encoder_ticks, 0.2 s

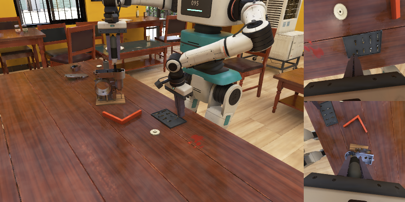R joints 95 29 -92 83 -85 92 -12, 521 -147 241, -1 -1 -100, 91 -42 0, 30. L joints 77 42 -106 98 -91 73 54, 377 197 36, -24 -4 -97, -1 -100 4, 3. Torso joints 402. Base. Camera 1021 870 553, -52 -73 -44, -82 58 1
3134,2380,999,2990,1078,3089,1917,30,2926,2529,840,3168,1017,2875,2667,3,402,0,0,2048

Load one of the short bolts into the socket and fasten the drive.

3128,2382,998,2989,1077,3084,1915,0,2939,2547,872,3187,1057,2849,2547,0,401,0,0,2048
